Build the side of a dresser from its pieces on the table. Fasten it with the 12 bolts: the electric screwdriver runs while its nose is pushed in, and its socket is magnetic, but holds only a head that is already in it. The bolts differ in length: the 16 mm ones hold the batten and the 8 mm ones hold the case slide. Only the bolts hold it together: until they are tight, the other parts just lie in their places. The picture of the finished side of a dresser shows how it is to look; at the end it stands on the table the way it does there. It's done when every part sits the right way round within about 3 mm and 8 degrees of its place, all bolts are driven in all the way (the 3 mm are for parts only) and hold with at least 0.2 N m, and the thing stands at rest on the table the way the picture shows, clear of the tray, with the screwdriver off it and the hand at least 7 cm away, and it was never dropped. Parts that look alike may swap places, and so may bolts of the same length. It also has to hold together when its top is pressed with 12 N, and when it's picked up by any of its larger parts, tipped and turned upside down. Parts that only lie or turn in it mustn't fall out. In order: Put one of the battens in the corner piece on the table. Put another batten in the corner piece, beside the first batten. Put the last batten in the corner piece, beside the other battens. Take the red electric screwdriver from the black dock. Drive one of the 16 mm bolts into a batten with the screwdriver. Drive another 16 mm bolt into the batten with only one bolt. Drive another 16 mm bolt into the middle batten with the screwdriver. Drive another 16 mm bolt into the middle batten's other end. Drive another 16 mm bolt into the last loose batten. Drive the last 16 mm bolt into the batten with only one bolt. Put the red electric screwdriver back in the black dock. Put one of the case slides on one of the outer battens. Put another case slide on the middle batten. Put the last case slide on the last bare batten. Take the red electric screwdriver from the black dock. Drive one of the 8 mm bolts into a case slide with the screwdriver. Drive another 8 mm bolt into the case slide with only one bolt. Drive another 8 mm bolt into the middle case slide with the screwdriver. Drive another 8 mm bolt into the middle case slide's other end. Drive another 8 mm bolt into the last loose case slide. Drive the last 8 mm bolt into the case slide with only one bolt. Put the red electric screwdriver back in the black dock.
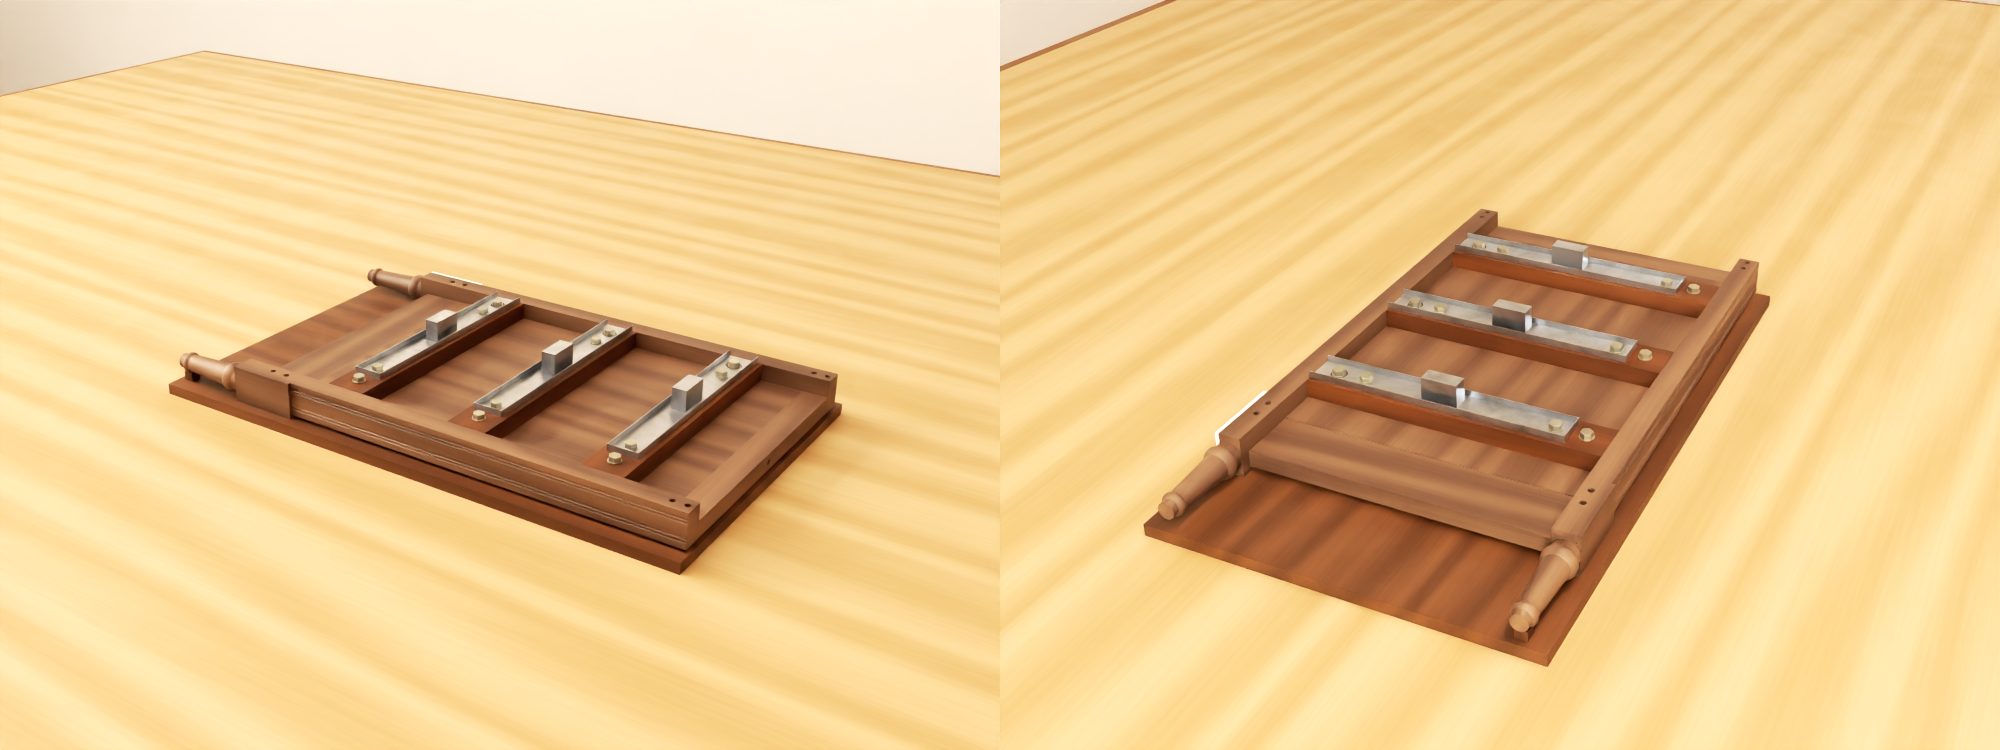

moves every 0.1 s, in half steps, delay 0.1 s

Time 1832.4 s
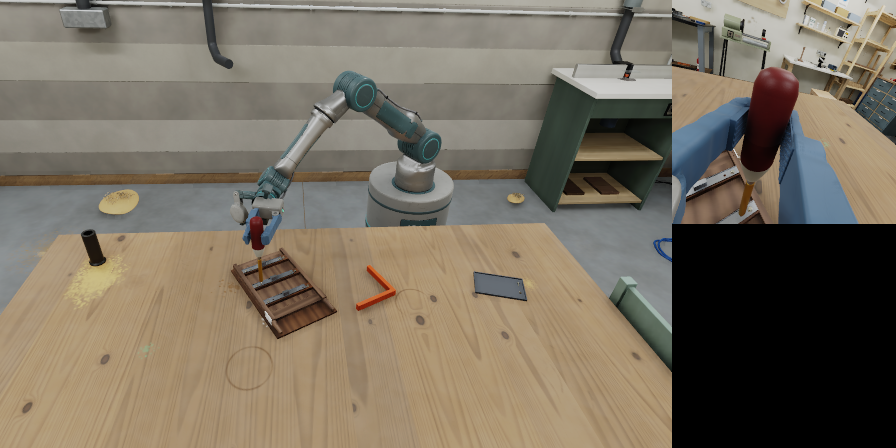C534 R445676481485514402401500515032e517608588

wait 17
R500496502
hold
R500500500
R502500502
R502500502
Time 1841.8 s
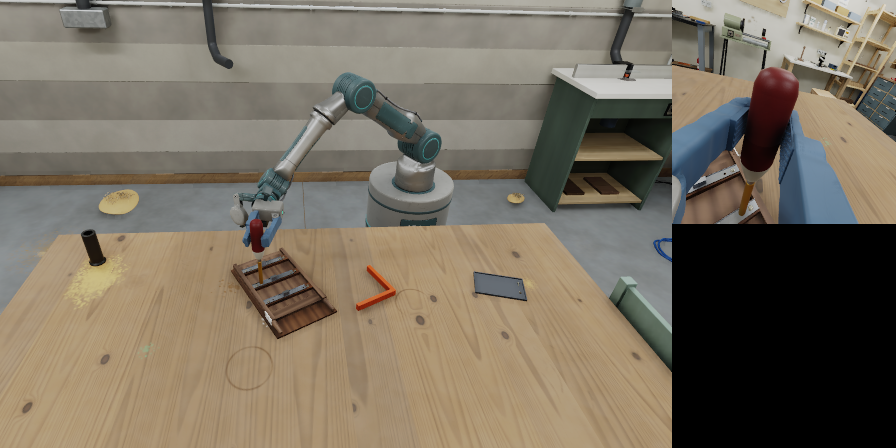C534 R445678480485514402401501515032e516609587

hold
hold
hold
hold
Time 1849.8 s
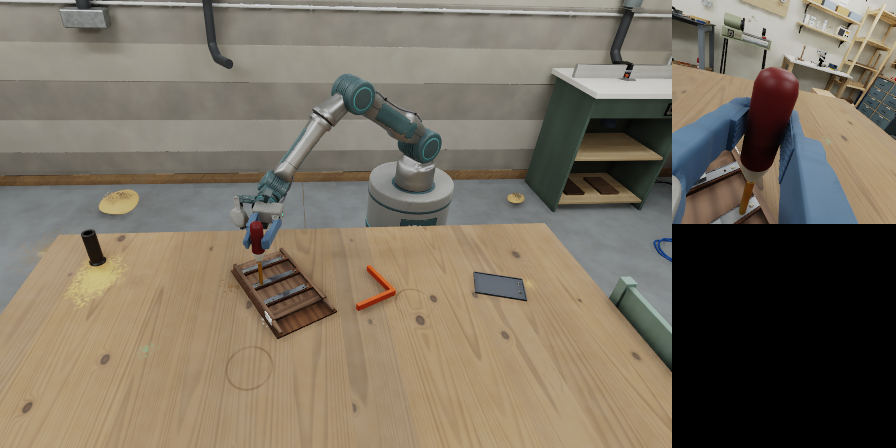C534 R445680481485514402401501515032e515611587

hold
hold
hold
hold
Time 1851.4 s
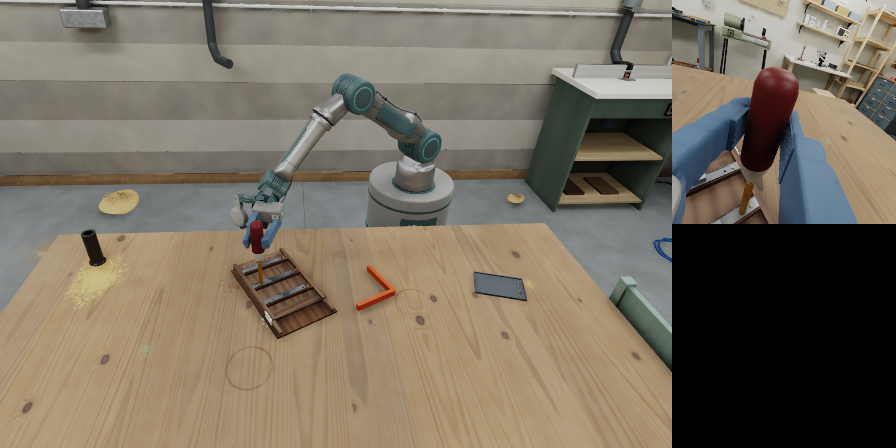C534 R445679481485514402401501515032e515610587

R500498488510500498500
R502500484514502498500
R501502482516502498500
R501504480516500498500
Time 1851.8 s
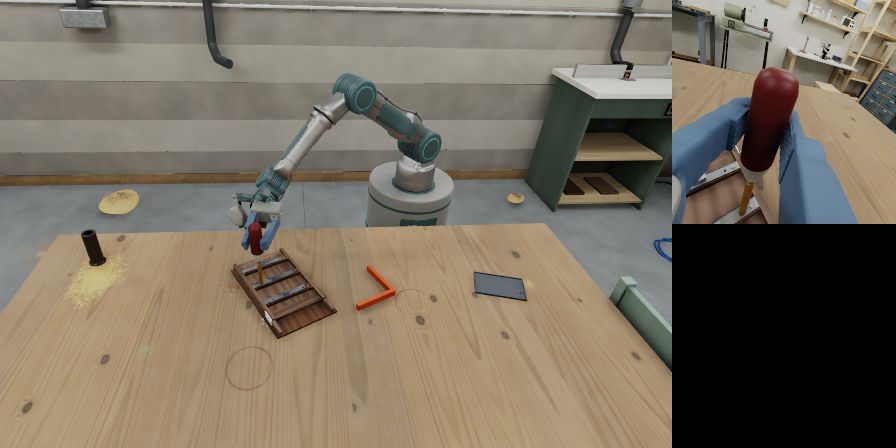C534 R445679478485521403401501515032e517609586

R499504480518500497500
R499506478518500497500
R499506478518502497500
R499506480516502498500
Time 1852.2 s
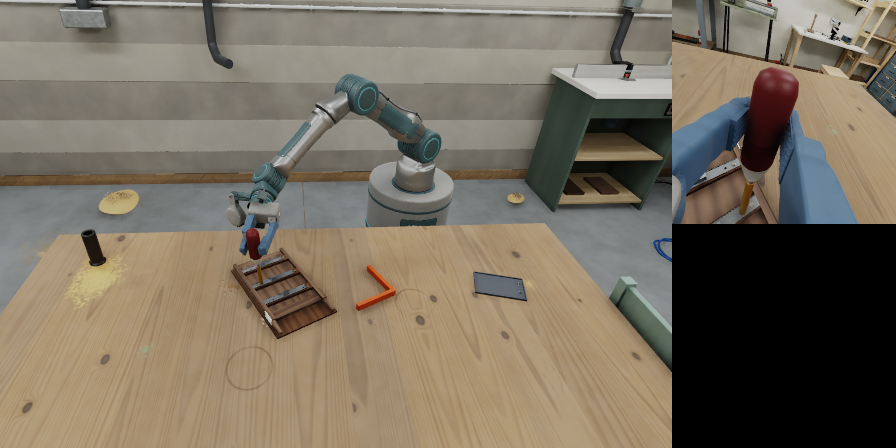C534 R444681473486536408401501515032e518610583

R499504482514500498500
R499504484512500498500
R500502486510502498500
R500498488508502501500
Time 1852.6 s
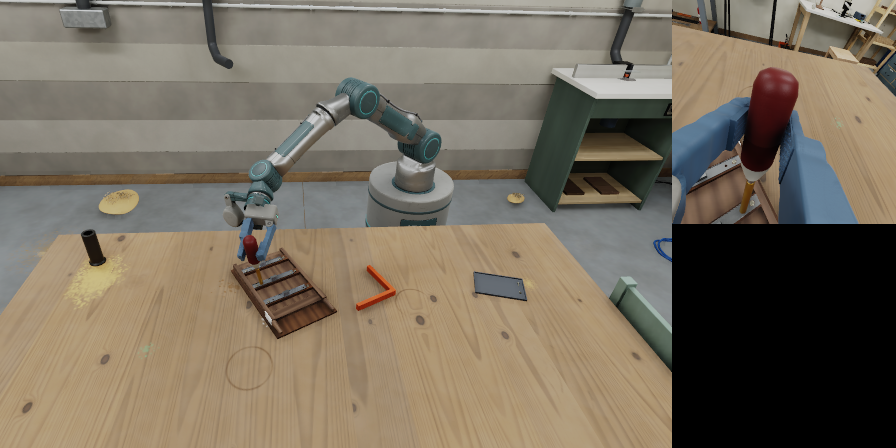C534 R444682469487546412401501515032e518612581

R499494492506500499500
R499484494502500500500
R499476496502500500500
R502476500
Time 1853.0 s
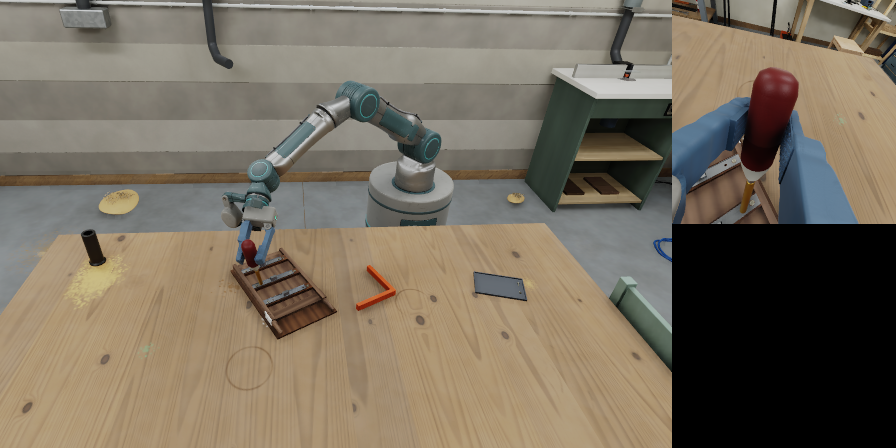C534 R443683466487550414401500516032e519613579

hold
hold
hold
hold
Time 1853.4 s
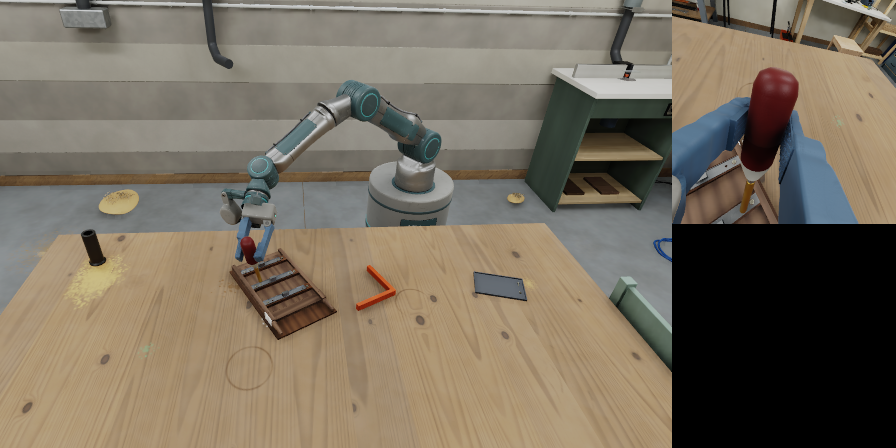C534 R443681466487551415401500516032e519613579

hold
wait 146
R504490501502500500500
R504482497504500499500
R514474498504498499500
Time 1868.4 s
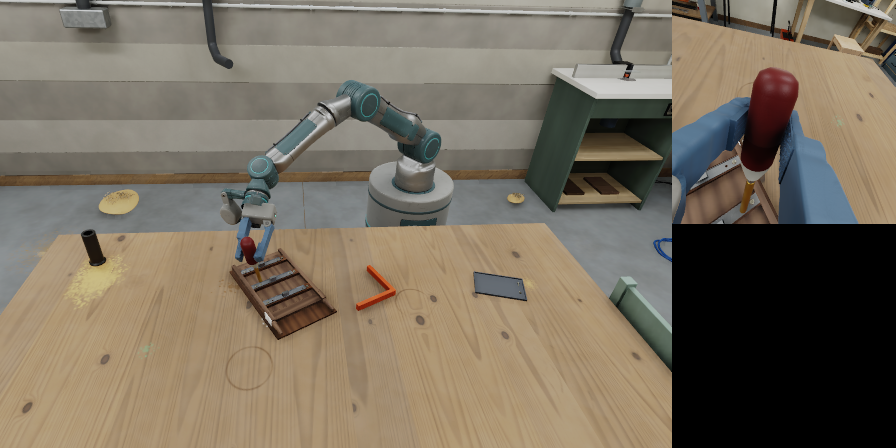C534 R443680466487552416401500515032e519612579

R529474502502494498500
R551474504498488498500
R572478508496480501500
R594480510494474501500
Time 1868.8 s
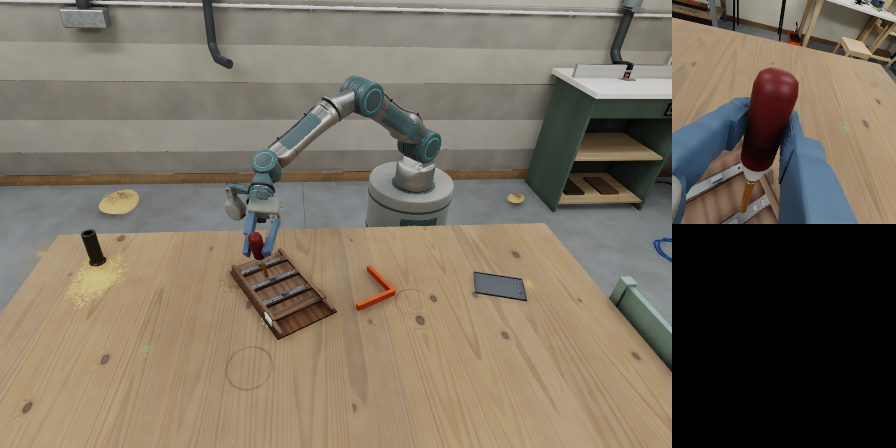C534 R453675466494552415400500507032e523607581

R605480512494470498500
R612482513494468498500
R614484515494468498500
R615486516494470498500
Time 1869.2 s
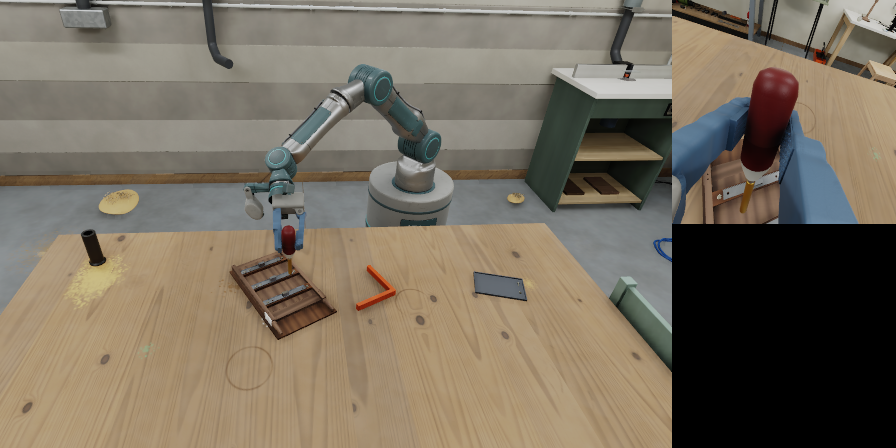C534 R472673468510548413401500489032e528602583

R615486518494470499500
R617488518494470499500
R619488519495470497500
R620488517495472496500
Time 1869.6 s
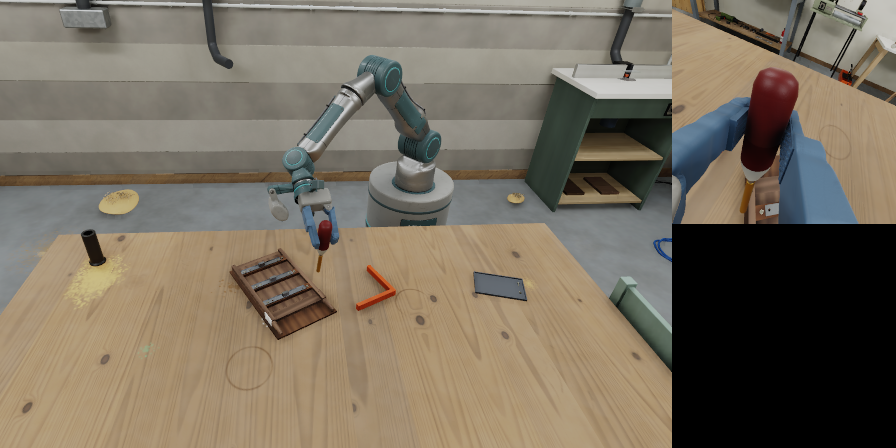C534 R499671471530544415406500466032e536594585

R619490519495472496500
R617492520497472497500
R616492521497470496500
R616492520496470495500
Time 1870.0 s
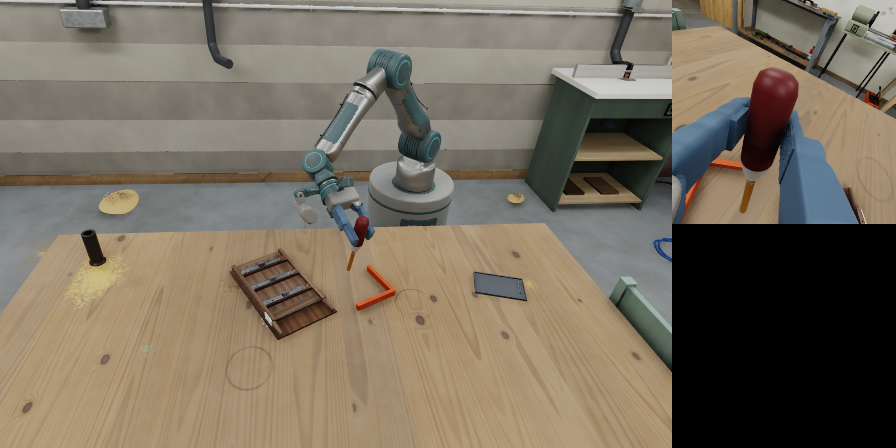C534 R523670475547540421414501449032e543590586

R614492519496472495500
R614492520495472497500
R615490522495472496500
R615492524497472495500
